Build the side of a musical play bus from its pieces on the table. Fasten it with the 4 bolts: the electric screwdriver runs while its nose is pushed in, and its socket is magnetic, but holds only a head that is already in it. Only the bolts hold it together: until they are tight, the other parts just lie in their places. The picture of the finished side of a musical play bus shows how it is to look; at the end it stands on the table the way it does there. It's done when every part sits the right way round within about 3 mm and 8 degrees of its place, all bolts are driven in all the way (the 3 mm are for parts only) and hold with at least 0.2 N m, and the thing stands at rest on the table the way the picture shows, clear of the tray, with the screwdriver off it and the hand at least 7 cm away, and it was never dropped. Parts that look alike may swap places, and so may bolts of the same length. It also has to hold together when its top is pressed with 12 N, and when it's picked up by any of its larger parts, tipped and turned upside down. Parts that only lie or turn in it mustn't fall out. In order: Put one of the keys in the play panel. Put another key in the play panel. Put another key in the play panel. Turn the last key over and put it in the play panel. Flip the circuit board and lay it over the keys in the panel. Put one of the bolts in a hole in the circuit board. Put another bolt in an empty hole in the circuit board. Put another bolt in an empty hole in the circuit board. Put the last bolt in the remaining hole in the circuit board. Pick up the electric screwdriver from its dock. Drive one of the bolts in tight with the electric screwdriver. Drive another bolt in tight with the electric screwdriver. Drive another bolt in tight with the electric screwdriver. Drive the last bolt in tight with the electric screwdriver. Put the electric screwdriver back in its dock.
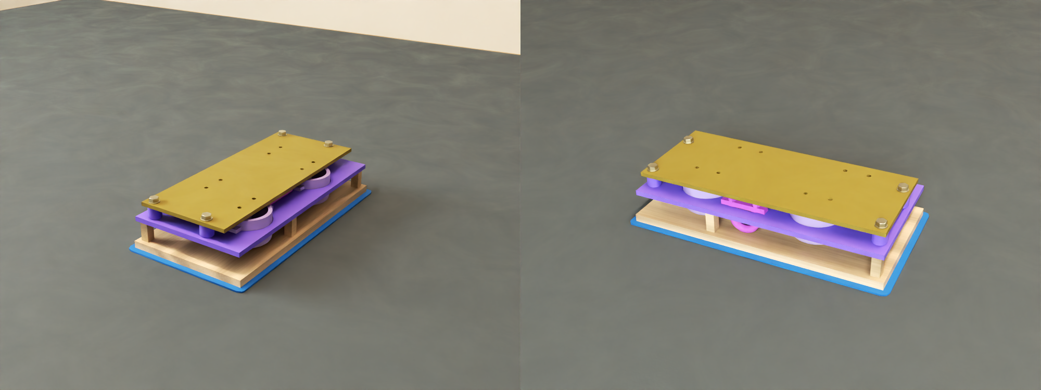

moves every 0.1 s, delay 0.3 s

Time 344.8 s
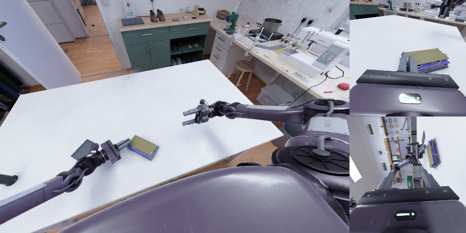C554 R510624334406499466499600500078e610570298 L437654318568523569571500430006e376577222

hold
hold
hold
hold
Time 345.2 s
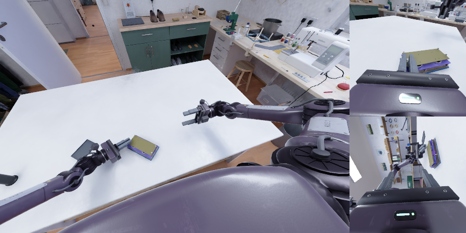C554 R510624334406499466499600500078e610570298 L437654319568522569571500430006e376578223

hold
hold
hold
hold
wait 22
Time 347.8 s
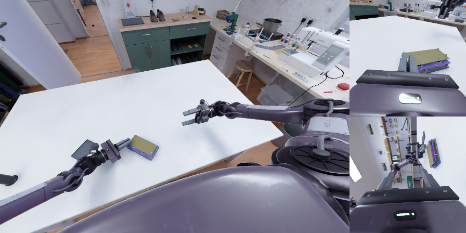C554 R510624334406499466499600500078e610570298 L437654319568522569571500430006e376578223

hold
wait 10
L500501499
L500499499
L501497499
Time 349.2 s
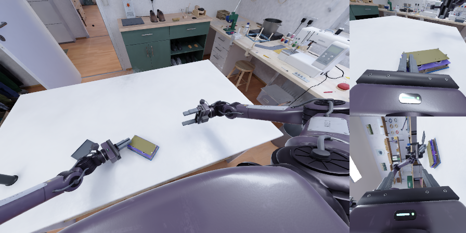C554 R510624334406499466499600500078e610570298 L437654319568522569571500430006e376578223

L500496498
L499497497
L499499497
L500500499
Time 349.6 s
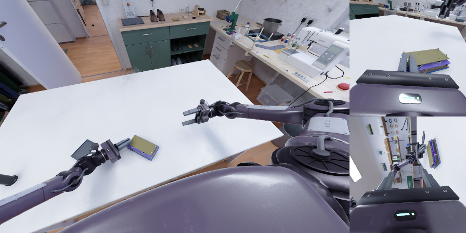C554 R510624334406499466499600500078e610570298 L437653318568523569571500430006e376577222

L500502499
L500502499
L500502499
L500502499
